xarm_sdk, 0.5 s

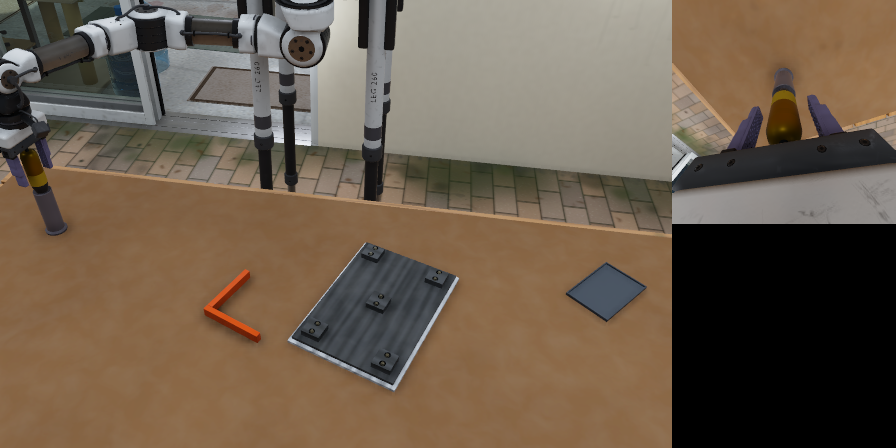R 621 -514 922, 0 0 -100, 98 -18 0, 64. Base. Camera 1552 299 1671, -75 -13 -64, -17 98 1
arm.set_servo_cartesian([620.9, -514.5, 921.9, 179.8, 0.0, 79.8])
arm.set_gripper_position(492)
base.move(0.0, 0.0, 0.0)

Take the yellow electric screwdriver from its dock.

arm.set_servo_cartesian([620.9, -514.5, 919.9, 179.8, 0.0, 79.8])
arm.set_gripper_position(183)
base.move(0.0, 0.2, 0.0)
